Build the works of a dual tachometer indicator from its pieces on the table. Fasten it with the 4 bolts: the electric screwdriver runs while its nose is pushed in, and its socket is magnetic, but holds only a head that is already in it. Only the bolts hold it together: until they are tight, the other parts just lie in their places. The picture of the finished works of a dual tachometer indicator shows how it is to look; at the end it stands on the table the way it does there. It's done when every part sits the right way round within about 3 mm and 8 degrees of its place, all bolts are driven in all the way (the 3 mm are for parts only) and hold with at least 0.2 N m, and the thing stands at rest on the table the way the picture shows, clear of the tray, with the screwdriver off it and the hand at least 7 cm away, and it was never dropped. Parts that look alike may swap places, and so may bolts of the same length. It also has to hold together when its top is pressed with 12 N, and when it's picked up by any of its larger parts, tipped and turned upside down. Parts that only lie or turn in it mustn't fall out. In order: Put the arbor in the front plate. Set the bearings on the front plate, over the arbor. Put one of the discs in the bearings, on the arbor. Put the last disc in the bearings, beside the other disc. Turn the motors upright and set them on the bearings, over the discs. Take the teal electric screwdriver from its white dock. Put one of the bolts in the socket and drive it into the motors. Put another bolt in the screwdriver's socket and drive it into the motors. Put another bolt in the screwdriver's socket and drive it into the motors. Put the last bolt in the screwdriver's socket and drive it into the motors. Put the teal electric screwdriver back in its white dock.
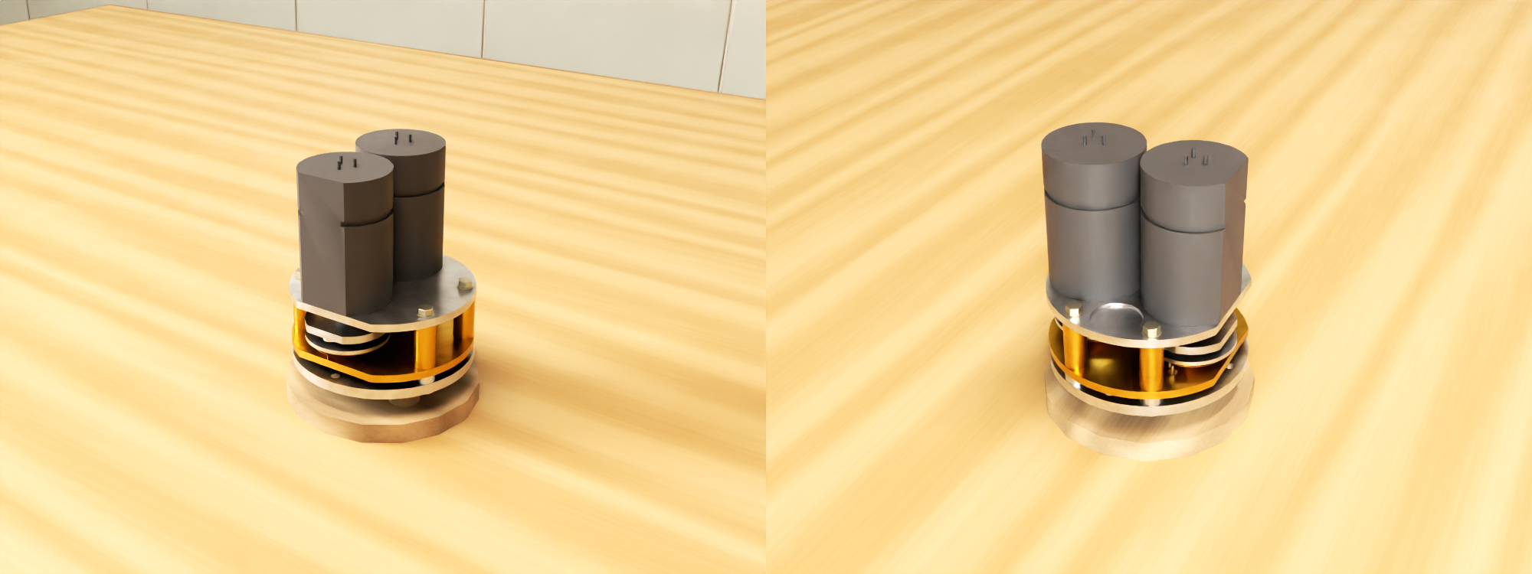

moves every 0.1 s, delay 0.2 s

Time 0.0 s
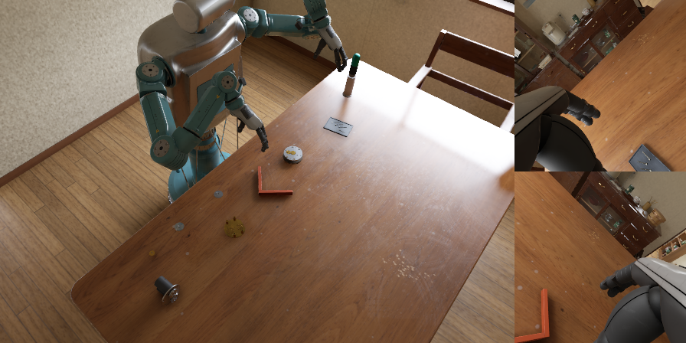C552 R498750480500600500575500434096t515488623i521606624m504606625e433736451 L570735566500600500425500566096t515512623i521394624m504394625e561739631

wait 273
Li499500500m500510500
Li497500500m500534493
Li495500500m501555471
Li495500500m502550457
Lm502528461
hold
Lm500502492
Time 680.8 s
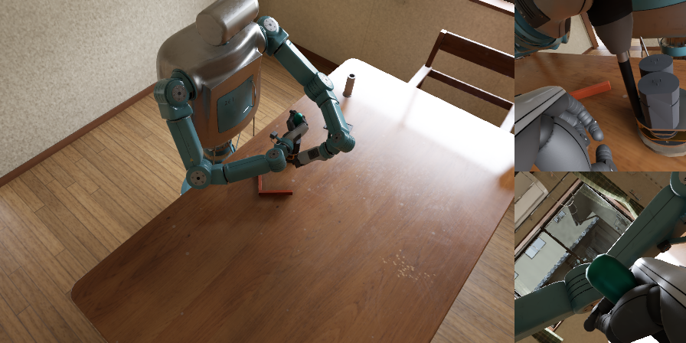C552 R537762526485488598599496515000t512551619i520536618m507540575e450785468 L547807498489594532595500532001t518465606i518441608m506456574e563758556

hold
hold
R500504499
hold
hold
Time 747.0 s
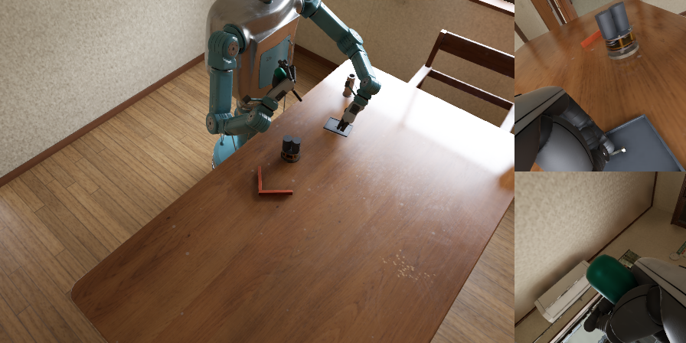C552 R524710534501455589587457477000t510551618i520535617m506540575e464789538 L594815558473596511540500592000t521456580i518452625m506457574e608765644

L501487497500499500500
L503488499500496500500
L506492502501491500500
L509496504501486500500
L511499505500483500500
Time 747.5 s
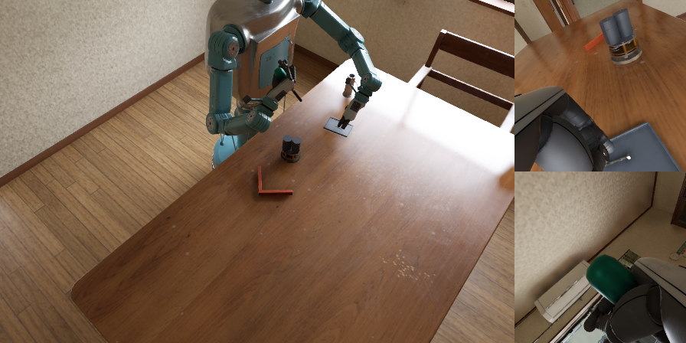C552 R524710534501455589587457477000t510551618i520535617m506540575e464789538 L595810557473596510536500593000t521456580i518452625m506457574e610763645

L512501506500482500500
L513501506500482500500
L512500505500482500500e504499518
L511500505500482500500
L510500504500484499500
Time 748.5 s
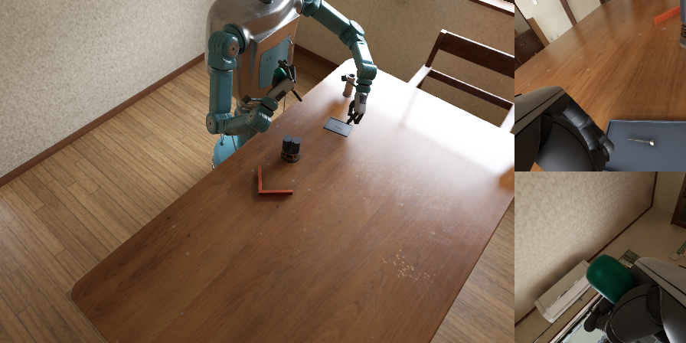C552 R524710534501455589587457477000t510551618i520535617m506540575e464789538 L604810561471596496485500599000t521456580i518452625m506457574e612764659

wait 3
Lt500500508i498490502
Lt498510531i497475504
Lt496536543i498454502
Lt495554534i499453499
Lt496547514
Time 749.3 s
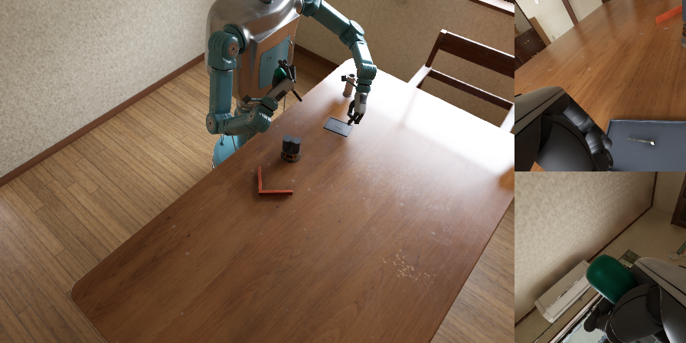C552 R524710534501455589587457477000t510551618i520535617m506540575e464789538 L604810561471596496485500599005t519464609i515432629m506457574e612764659

Lt499524501
Lt500509498i500491497
Lt500504499
hold
Lt500492501i500502500
Lt500486501i500508500
Lt500485499i500510500
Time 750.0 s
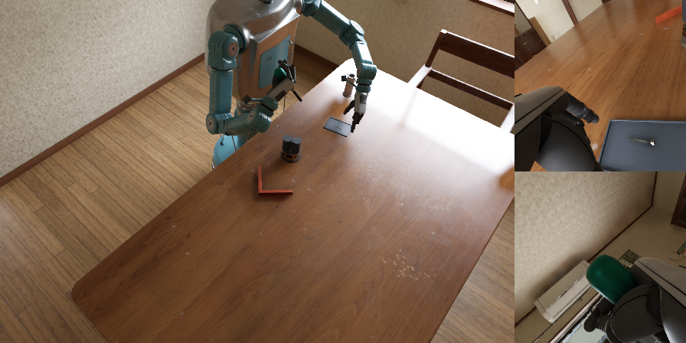C552 R524710534501455589587457477000t510551618i520535617m506540575e464789538 L604810561471596496485500599069t515511623i515399625m506456574e612764659

Lt500488493
Lt500488486i500508491
Lt500489485i500511484
Lt501490488i501510483
Lt501488494i501509489
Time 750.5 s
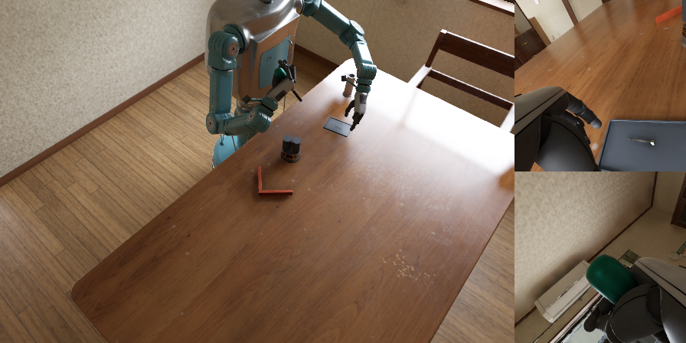C552 R524710534501455589587457477000t510551618i520535617m506540575e464789538 L604810561471596496485500599038t516489615i515415622m506456574e612764659

Lt501487497i501510496
Lt501488499i501510499
Lt501493500i502512500
Li501511500
Li500505500
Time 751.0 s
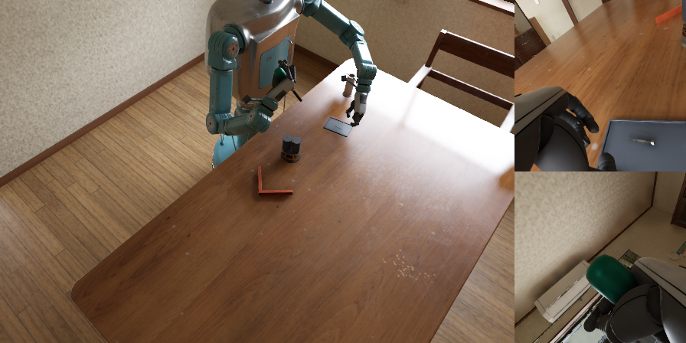C552 R524710534501455589587457477000t510551618i520535617m506540575e464789538 L604810561471596496485500599013t517472606i517431607m506457574e612764659

Lt500496500i500504500
Lt500502499i501503499
Lt500495496i502511495m500500497
Lt501488493i503516491
Lt502486493i503514492m500500497
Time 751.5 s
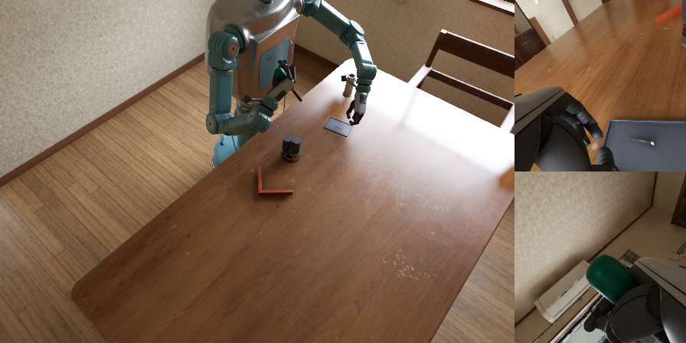C552 R524710534501455589587457477000t510551618i520535617m506540575e464789538 L604810561471596496485500599005t518469606i518441607m506457574e612764659

Lt499505503i498492504m500500499
Lt499503503i498491505m500500502
hold
Lt500500502
Lm500500502
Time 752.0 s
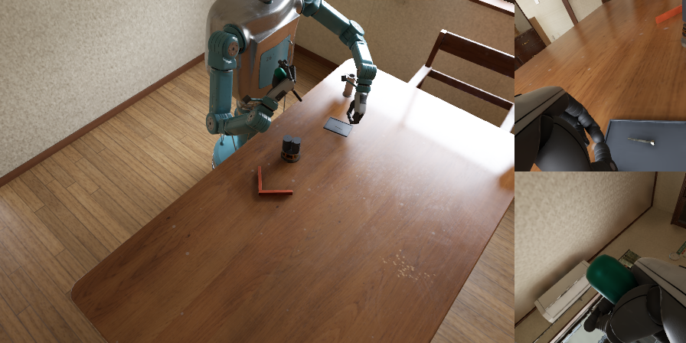C552 R524710534501455589587457477000t510551618i520535617m506540575e464789538 L604810561471596496485500599001t518465605i519443607m506457572e612764659

hold
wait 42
L500500499500502500500
L499500498500505500500
L499501495501511500500
L498502493501516500500
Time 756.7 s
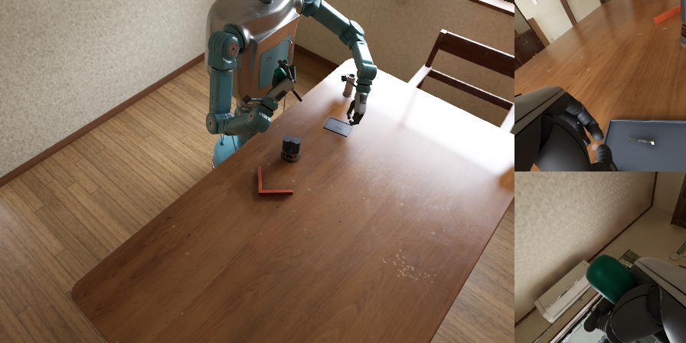C552 R524710534501455589587457477000t510551618i520535617m506540575e464789538 L604810561471596497488500599001t518465607i518441608m506457574e612764658

L499503492501521500500
L499502491500524500500
L498502489500526500500
L496503489501526499500
L496503489501524499500
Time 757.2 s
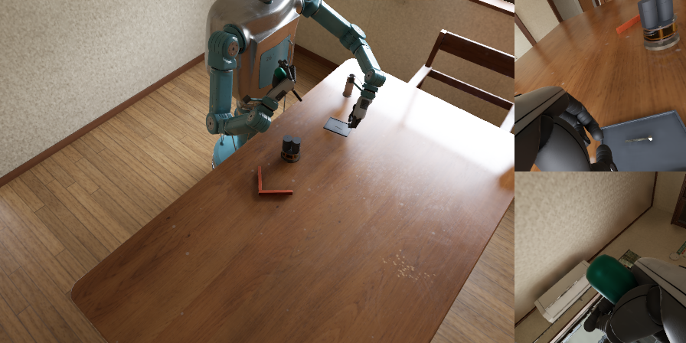C552 R524710534501455589587457477000t510551618i520535617m506540575e464789538 L604811557472596509525499597001t518465607i518441608m506457574e611762645

L497503491500521500500
L498502493500516500500
L498501496500510499500
L499500498500505499500
L500500500500502500500
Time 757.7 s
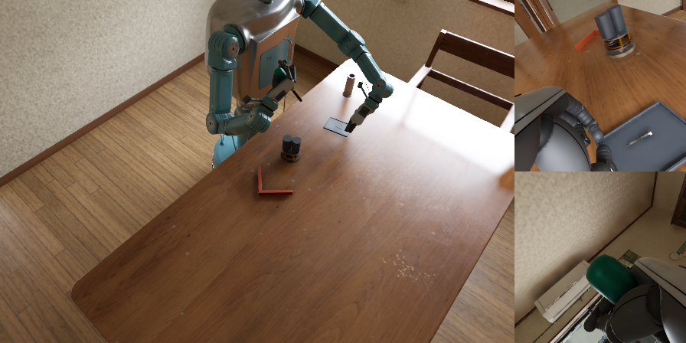C552 R524710534501455589587457477000t510551618i520535617m506540575e464789538 L602812553477596518556498583001t518465607i518441608m506457574e606758629

hold
L500500500
hold
hold
hold
L500500500
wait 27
Rt508519490
hold
hold
hold
hold
hold
hold
L499500500
L497502502
L493504505499500500500
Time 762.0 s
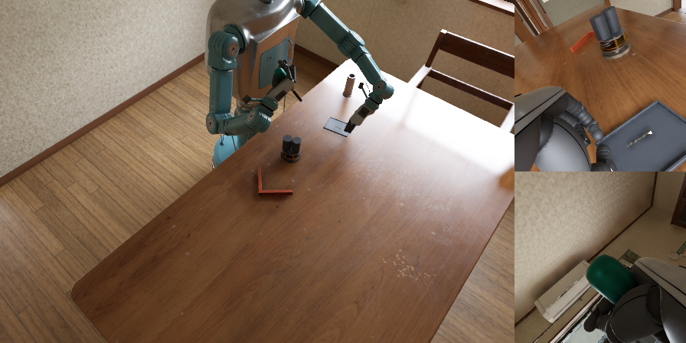C552 R524710534501455589587457477000t510551618i520535617m506540575e464789538 L602812553477596518557498582001t518465607i518441608m506457574e606757628

L489506509498500501500
L486507511498500502500
L485508512498500502500
L486509511498500502500e502509517
L490509508
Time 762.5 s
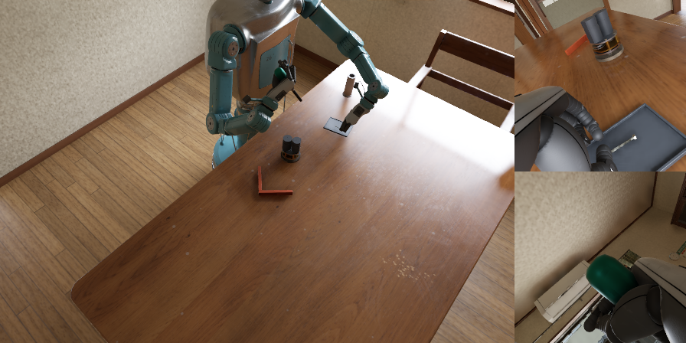C552 R524710534501455589587457477000t510551618i520535617m506540575e464789538 L596815557476596516557501582001t518465607i518441608m506457574e606762635

L495508505499500501500
L498507502
L500505501
L500502500
hold
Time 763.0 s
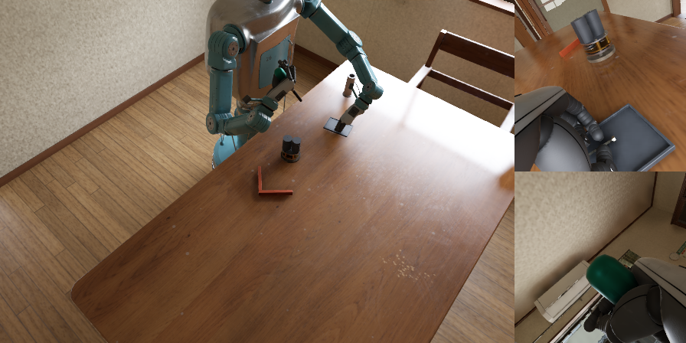C552 R524710534501455589587457477000t510551618i520535617m506540575e464789538 L594819559474596514557503582001t518465607i518441608m506457574e606765639

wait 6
L500502500
L499505500
L499506501
hold
L500505501
Rt509519490 L500504501i500501501
Lt500499499i500501499m500500499
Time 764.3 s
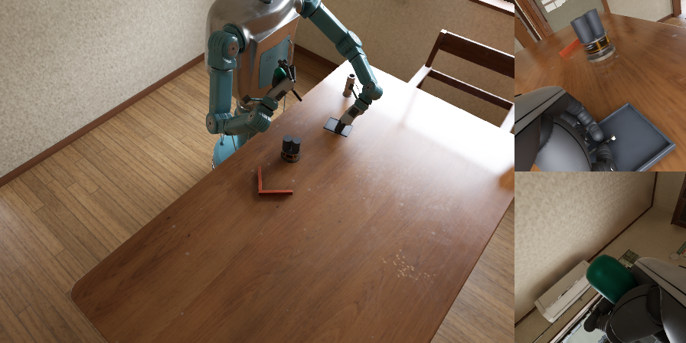C552 R524710534501455589587457477000t510551618i520535617m506540575e464789538 L593820559474596514557504582001t518465606i518442608m506457574e606765639

L500503501t500495498i501505498m500500497
Lt500492496i501507496
L500503501m500500497
Lt501495498i501504498m500500497
L499502500m500500497
Li501504499m500500497
Lt500495499i500505499m500500497
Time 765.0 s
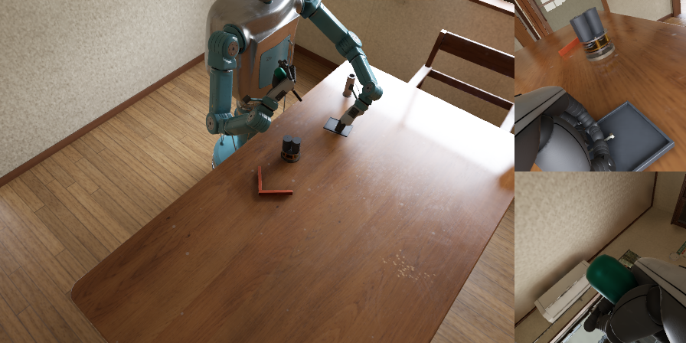C552 R524710534501455589587457477000t510551618i520535617m506540575e464789538 L594820559475596514557503582000t518459604i519446605m507457570e606765639

L499503501i500505498m500500497
Li501506498m500500497
Lt500494497m500500497
hold
Lm500499498
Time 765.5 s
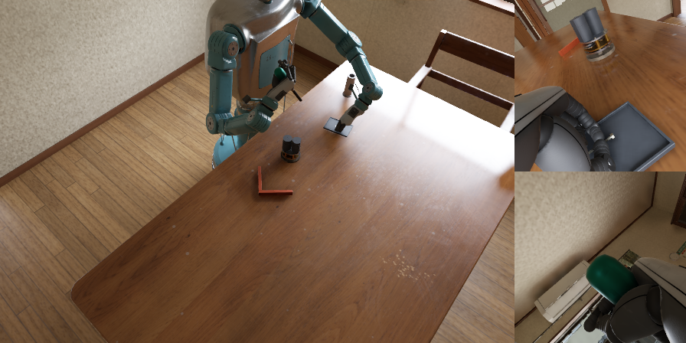C552 R524710534501455589587456477000t510551618i520535617m506540575e464789538 L593820559475596514557503582000t518459604i519446606m507456566e606765639

Li500506497
Lm500499499
hold
hold
hold
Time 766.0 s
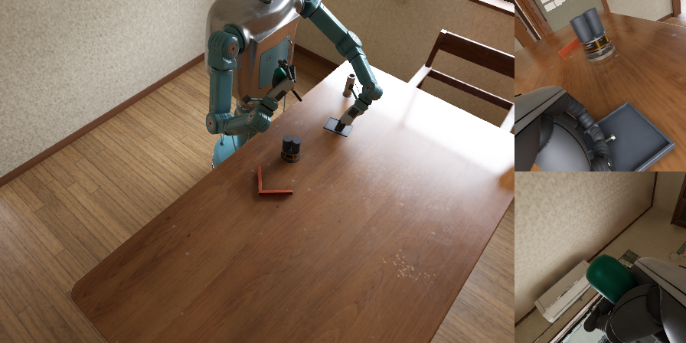C552 R524710534501455589587457477000t510551618i520535617m506540575e464789538 L593820559475596514557503582000t518460604i519447606m507455563e606765639

Lt501494498
hold
L500502500t501496499i501504498
L500501500t501497499
L500497500i500503498
L499493501t500498500i500502499
L499490501t500499500i500501499m500500501
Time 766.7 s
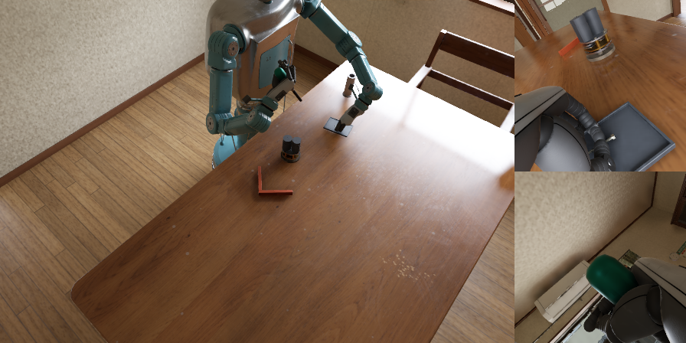C552 R524710534501455589587457477000t510551618i520535617m506540575e464789538 L593820559475596514557503582000t518460605i519447607m507455563e606765639

L500489501m500500502
L500490500
L500492499i500502499m500500502
hold
L500498500
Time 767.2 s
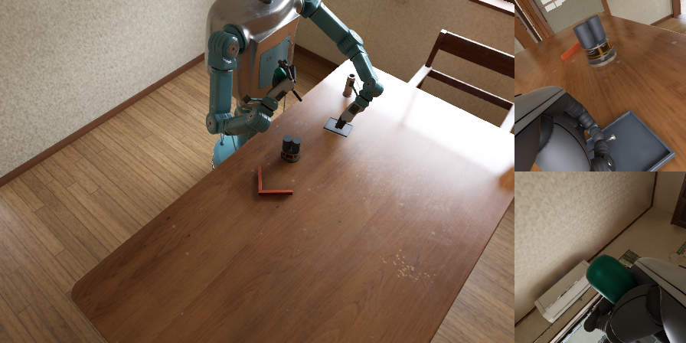C552 R524710534501455589587457477000t510551618i520535617m506540575e464789538 L593815559475596514557503582000t518460605i519446607m507455565e607764640

hold
hold
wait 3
L500498501501498502500m500500501
L499494503503494504500
L499490506505490507500
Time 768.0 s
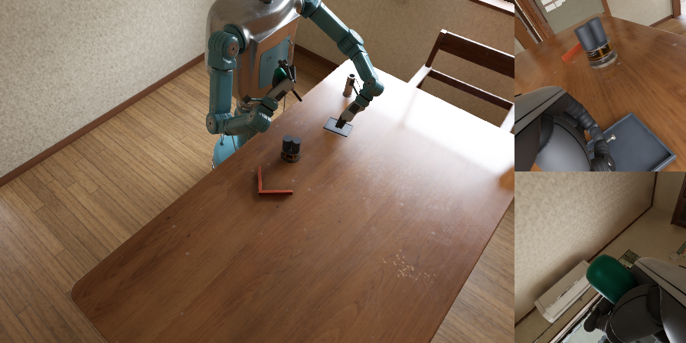C552 R524710534501455589587457477000t510551618i520535617m506540575e464789538 L593814559473595514556503583000t518460605i519446607m507455565e608764640

R501500501 L499487508506486510500
R503501504 L498483509507483512500
R507502508 L498481510507481514500
R513505516 L497481510505481516500
R519509523 L497481511503480516500
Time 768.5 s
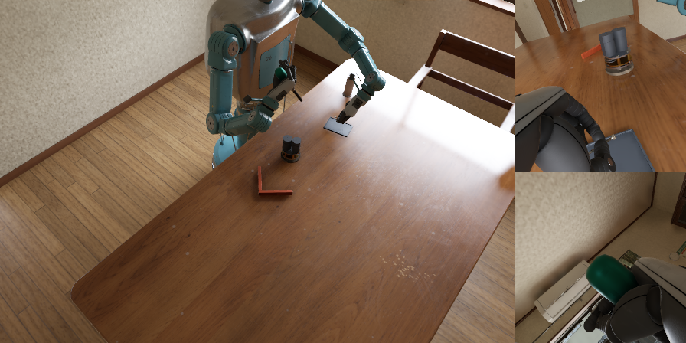C552 R526711535501455589587457477000t510551618i520535617m506540575e464789538 L592806563453587515533502594000t518460605i519446607m507455566e610764648

R525511529 L497481513502480516500
R529512533 L496481514501480517500e501503537
R531513535 L496482513499481517500
R531513535 L496483512498481517500
R531513535e512505515 L495483513498480517500
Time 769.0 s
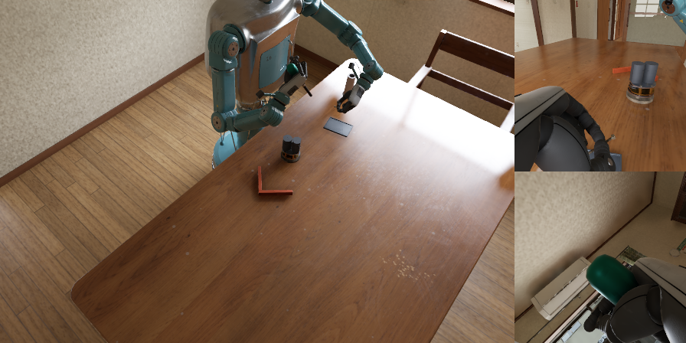C552 R539717550501455589587456477000t510551618i520535617m506540575e470793547 L589796569428569495497503600000t518460605i519446607m507455566e610766666

R531514535e507503508 L495482514497480517500
R531514535e505500501 L495482515495480516500
R530514534e504498494 L495484514494481515500
R527513530e507498496 L495485512494483513500
R522510524 L495487510494486511500
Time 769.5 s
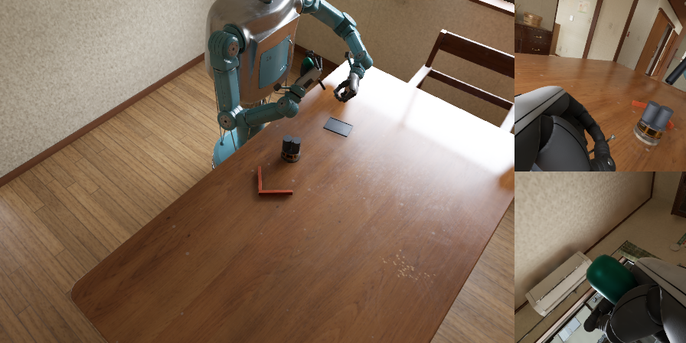C552 R555724568500455589587456477000t510551618i520535617m506540575e475794551 L586786575419545463461504592000t518460605i519446607m507455566e606767686

R516507517 L496491507495490508500
R510504512 L497495504497493505500
R504502506 L498497501
hold
hold
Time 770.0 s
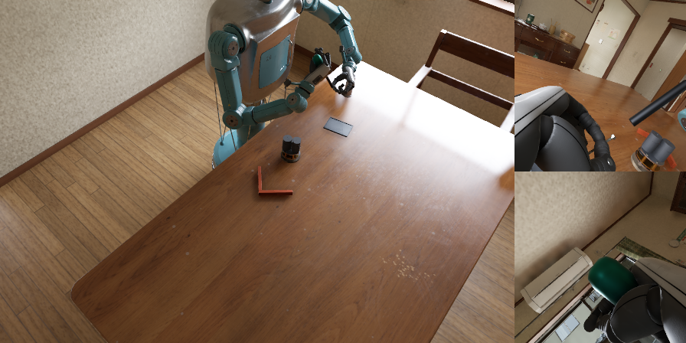C552 R562727577501455589587456477000t510551618i520535617m506540575e479795554 L584781577422532447445504584000t518460605i519447607m507455566e602766695

hold
R500499500
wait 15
L500500500501502501500
L500500499502505503500
L500499499504510505500
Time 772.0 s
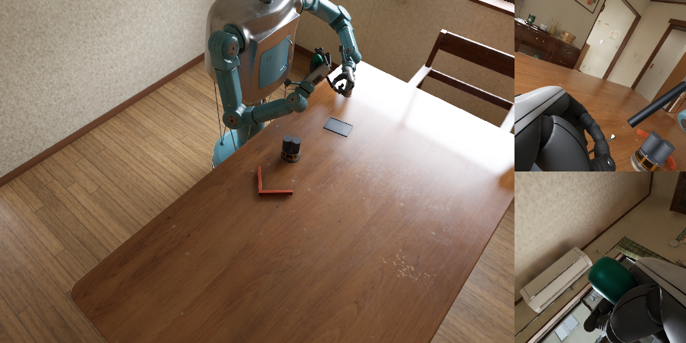C552 R562727577501455589587457477000t510551618i520535617m506540575e479794553 L584781577421532448446504584000t518460605i519447607m507455566e602766695

L500498499505514507500
L500497498506516508500
L499497497506517508500t499499500
L499497497506517508500
L498498498506517508500
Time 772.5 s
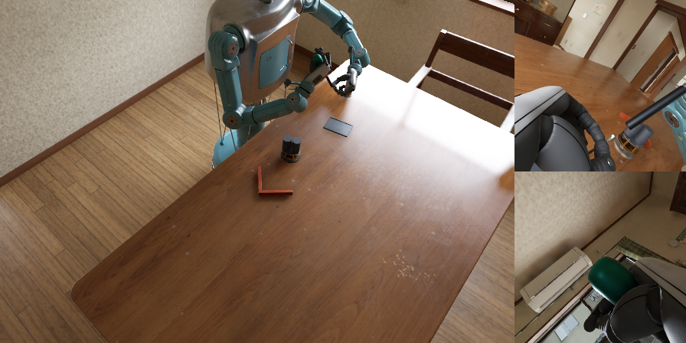C552 R562727577501455589587457477000t510551618i520535617m506540575e479794553 L583780577408525471468491594000t518460605i519447607m507455566e605769685

L498498498506517508500
L498498498506517508500
L498498498505515507500
L499499498504511505500
L499499499502507503500
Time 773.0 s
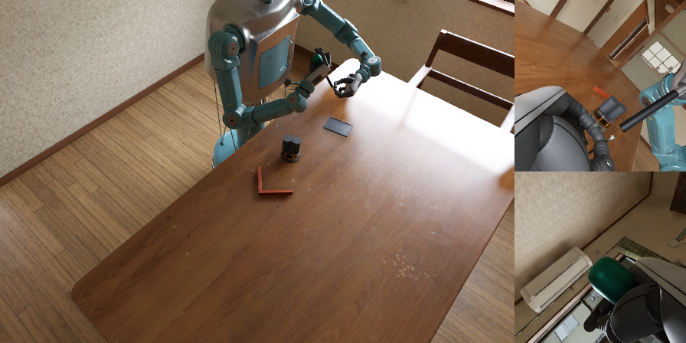C552 R562727577501455589587457477000t510551618i520535617m506540575e479794553 L582778577401512502499478598000t517459605i519447607m507455566e608769669

L500499500501503501500
hold
hold
hold
hold
Lt501499500
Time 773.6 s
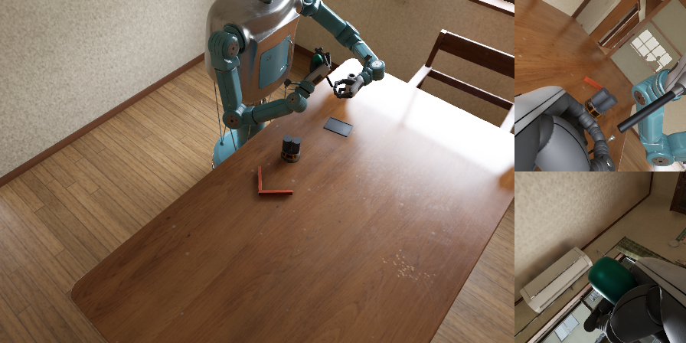C552 R562727577501455589587457477000t510551618i520535617m506540575e479794553 L582778577401510508506476597000t517459605i519447607m507455566e608769665

hold
hold
hold
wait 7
L499500499499500502500t500497498i501503498
L497499497494501508500t500495497i501505497m500500499
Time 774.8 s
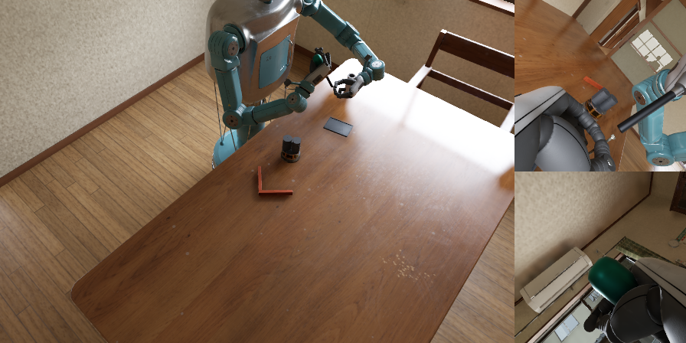C552 R562727577501455589587457477000t510551618i520535617m506540575e479794553 L582778577401510508506476597000t518459606i519447607m507455566e608769665

L496498495491501512500m500500498
L496497496m500500497
L498497498498500503500
L499497499
L499498499
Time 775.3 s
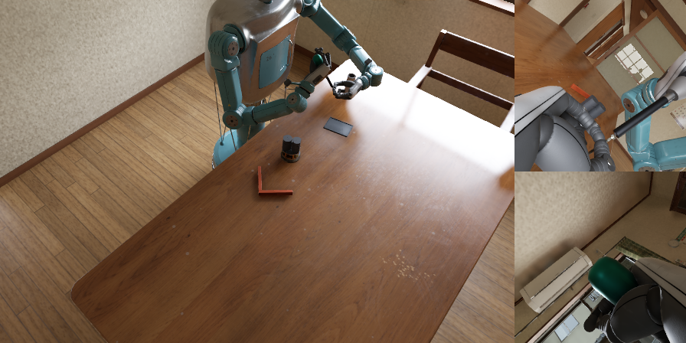C552 R562727577501455589587457477000t510551618i520535617m506540575e479794553 L581776576400499509509486599000t518459605i519447607m507455563e605773662

L499499499
L499500499
L498500499
L498500499
L498500499
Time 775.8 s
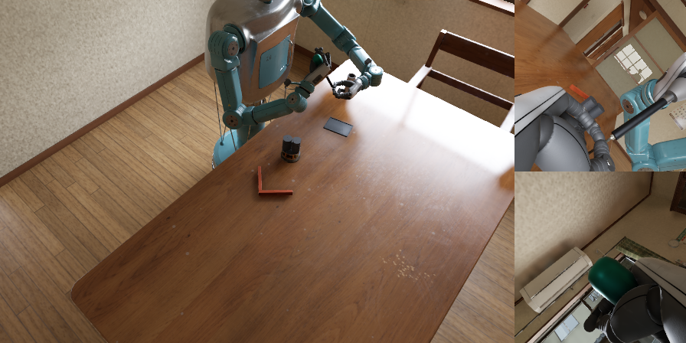C552 R562727577501455589587457477000t510551618i520535617m506540575e479794553 L580776575400499509509486599000t518459605i519447607m507455563e605773662

L499500499500500499500
L500500500503500495500
L501499501505500491500
L502498501506500490500
L502497501506500490500e513485504
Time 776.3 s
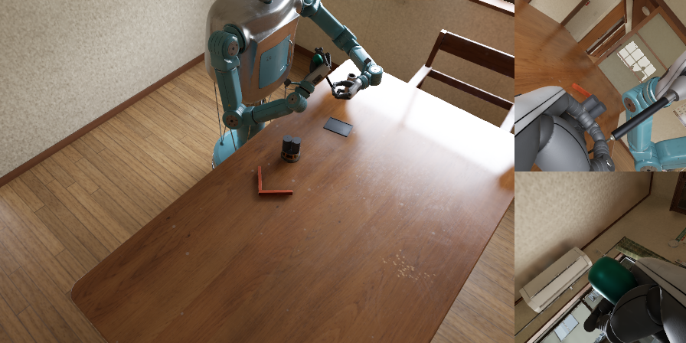C552 R562727577501455589587457477000t510551618i520535617m506540575e479794553 L580776575401505509508482598000t517459605i519447607m507455563e606771663

L502496501506500489500
L502497502504498490500
L501498502499492492500
L500499502494486494500
L500499502492484494500
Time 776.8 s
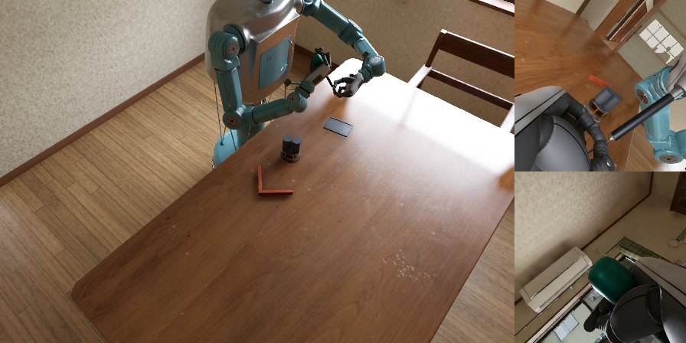C552 R562727577501455589587457477000t510551618i520535617m506540575e479795553 L581776575402521505499474597000t517459605i519446607m507455563e611766667

L500499502491484495500
L500499501491484495500
L499500501491483495500t502495497
L499500502492483495500
L499499502492483495500
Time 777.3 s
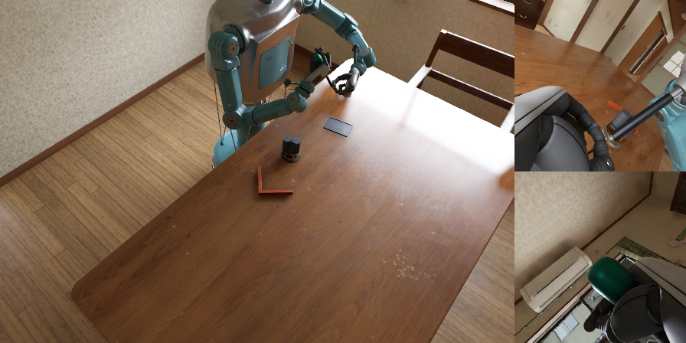C552 R562727577501455589587457477000t510551618i520535617m506540575e479795553 L581776575408529473469490595000t517459605i519446607m507455563e607767682

L499499501491483495500
L499500500491484495500
L499501501492484495500
L498500501492484495500e487506515
L496499502491485495500
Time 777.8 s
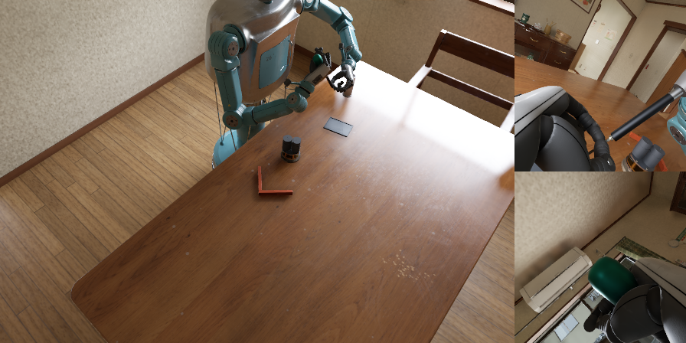C552 R562728577501455589587457477000t510551618i520535617m506540575e479795553 L582776574424531443443508582000t518459605i519447607m507455563e604766694

L496499501491484495500
L499500500491483495500
L501501500491483495500
L500501500492483495500
L500501500493484495500
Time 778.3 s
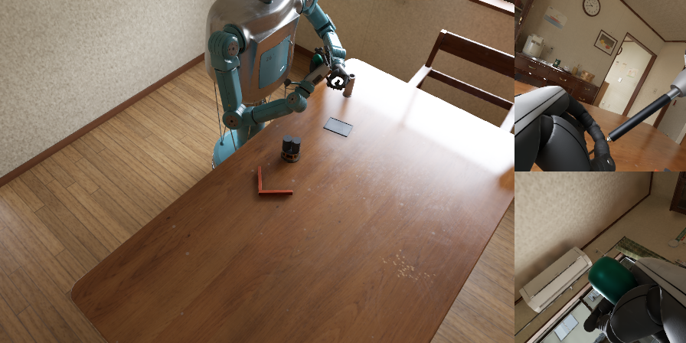C552 R562727577501455590587457477000t510551618i520535617m506540575e479795553 L581775574443526422426524562000t518459605i519447607m507455563e586779698

L500502500496490497500
L501502500498496499500
hold
hold
hold
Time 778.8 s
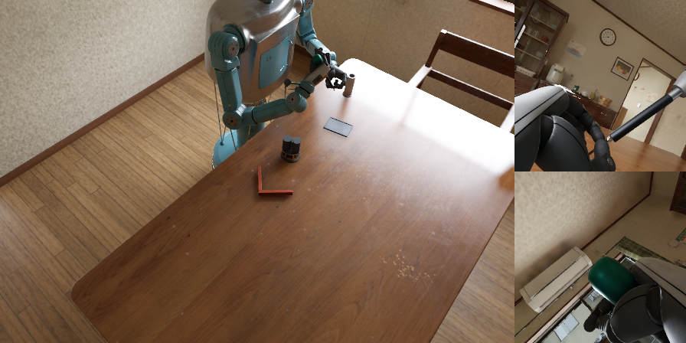C552 R562728577501455589587457477000t510551618i520535617m506540575e479795553 L582776574459522411417533546000t518459605i519447607m507455563e564789696

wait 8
L500501501
hold
hold
hold
hold
Lt500495497
hold
hold
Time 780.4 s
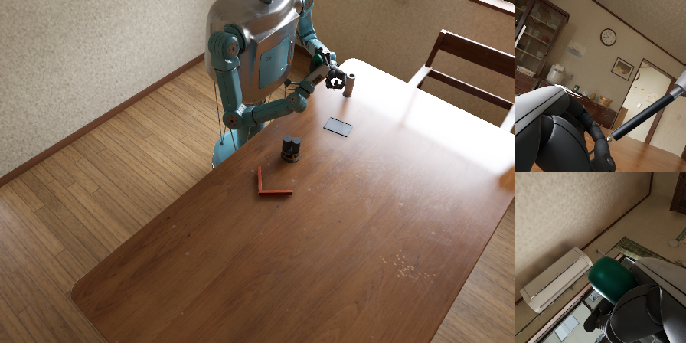C552 R562727577501455589587457477000t510551618i520535617m506540575e479795553 L582776574459522411417533546000t518459605i519447607m507455563e564789696

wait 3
L501501500
L502502501
L502503502
L501504501
L501503501
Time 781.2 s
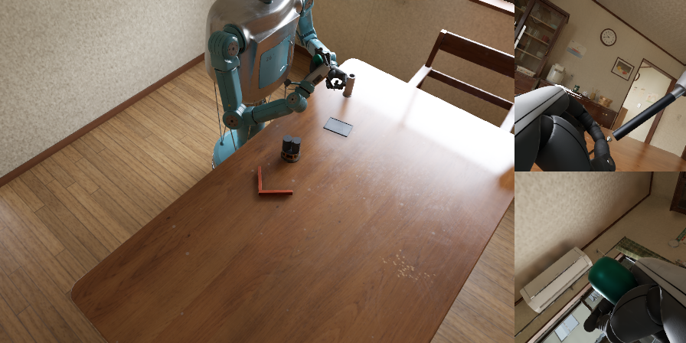C552 R562727577501455589587457477000t510551618i520535617m506540575e479795553 L583776574459521411417533546000t518459605i519447607m507455563e565789697

hold
hold
hold
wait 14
L499499499497502499500
L497497498492505499500i501505498
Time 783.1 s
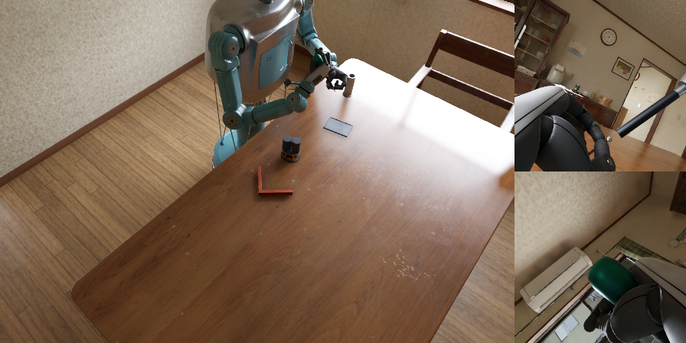C552 R562727577501455589587457477000t510551618i520535617m506540575e479795553 L583777575459522411417533546000t518459605i519447607m507455563e565788697

L497496497487507498500
L499498497485508498500
L500499499487507498500
L500499500493504499500
L499498500
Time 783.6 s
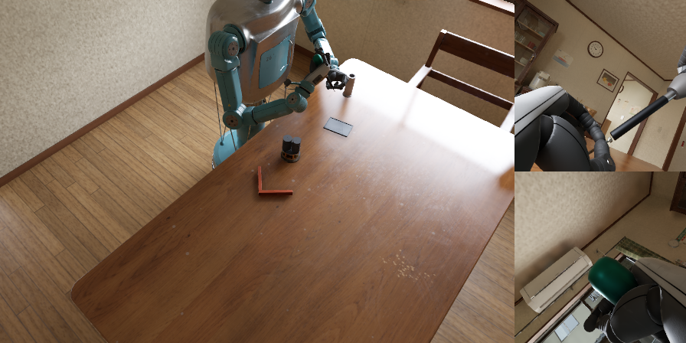C552 R562727577501455589587457477000t510551618i520535617m506540575e479795553 L582776573451507413423544547000t518459606i519447607m507455563e582782697

L498498499
L499498499
L499499499
L499499498
L500500498
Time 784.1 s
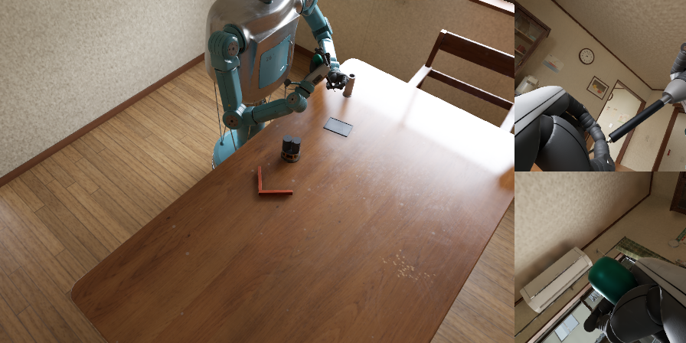C552 R562727577501455589587457477000t510551618i520535617m506540575e479795553 L581775573449504414424546547000t518459606i519447607m507455563e583782696

L500500497
hold
L499499498502499500500
L499498500506497501500
L499498501509495502500i501505497
